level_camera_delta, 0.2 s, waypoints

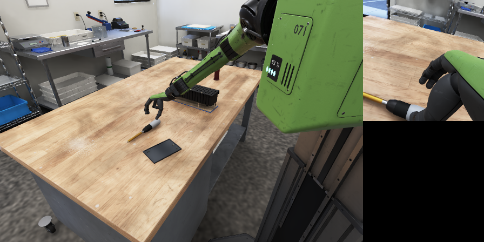R -151 524 882, -33 91 -24, -79 -12 60, 51, tips 15 14 124, 23 80 125, 6 80 125, -10 40 66. Base. Camera 606, 0 54 84, 100 0 0

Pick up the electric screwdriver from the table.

R498516500501501499499t500500500i500500500m500500500r500500500 B500500500
